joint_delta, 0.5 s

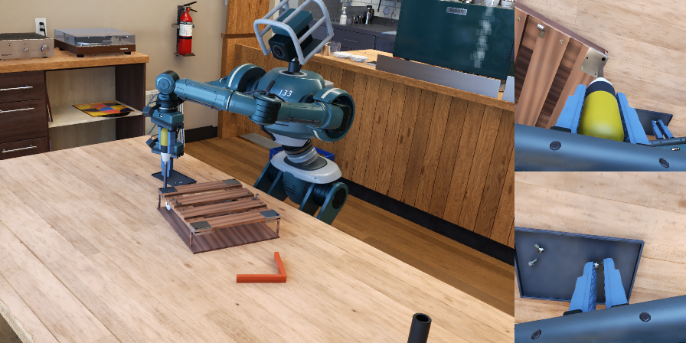R joints 60 62 -74 119 -107 88 33, 381 -256 19, 1 0 -100, 39 -92 0, 11. L joints 100 -2 -86 51 -85 100 -125, 541 -30 214, -1 0 -100, 1 -100 0, 35. Torso joints 304. Base. Camera 1506 1363 803, -65 -66 -36, -73 68 8

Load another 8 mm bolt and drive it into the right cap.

R497498498497496496499515 L495500498500499497499465 B500500500
